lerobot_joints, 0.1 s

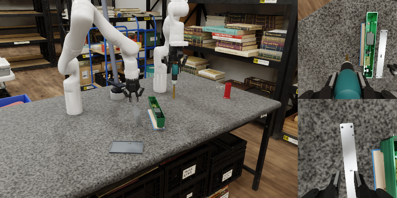R joints -2 48 -69 120 51 47 51, 288 -52 96, -10 13 -99, 55 83 6, 25. L joints 7 24 -33 85 13 75 -13, 449 113 282, -1 0 -100, -47 -88 0, 36. Camera 1412 -773 628, -75 55 -37, 59 81 1
{"right_j1.pos": -2.1, "right_j2.pos": 47.5, "right_j3.pos": -69.3, "right_j4.pos": 120.4, "right_j5.pos": 50.9, "right_j6.pos": 46.9, "right_j7.pos": 50.7, "right_grip.pos": 29, "left_j1.pos": 6.8, "left_j2.pos": 23.7, "left_j3.pos": -33.1, "left_j4.pos": 85.5, "left_j5.pos": 13.1, "left_j6.pos": 75.0, "left_j7.pos": -13.0, "left_grip.pos": 43}

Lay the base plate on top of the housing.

{"right_j1.pos": 9.9, "right_j2.pos": 45.9, "right_j3.pos": -65.2, "right_j4.pos": 117.6, "right_j5.pos": 53.2, "right_j6.pos": 52.1, "right_j7.pos": 45.9, "right_grip.pos": 33, "left_j1.pos": 6.8, "left_j2.pos": 23.6, "left_j3.pos": -33.1, "left_j4.pos": 85.4, "left_j5.pos": 13.1, "left_j6.pos": 75.0, "left_j7.pos": -13.0, "left_grip.pos": 32}
